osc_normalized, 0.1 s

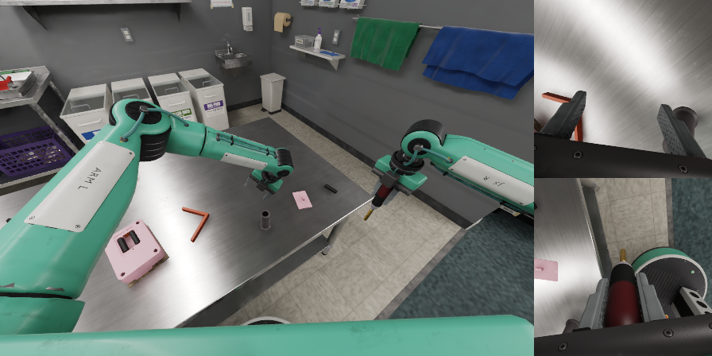R 477 -365 269, -1 0 -100, -87 -50 0, 30. L 620 27 145, 21 41 -88, -40 -79 -47, 82. Base. Camera 135 1 711, 70 -2 -71, -3 -100 0

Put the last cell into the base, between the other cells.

[0.000, -0.009, -0.004, 0.000, 0.000, 0.000, 0.83, 0.000, -0.008, 0.000, 0.000, 0.000, 0.000, -0.49, 0.090, -0.132, -0.069]
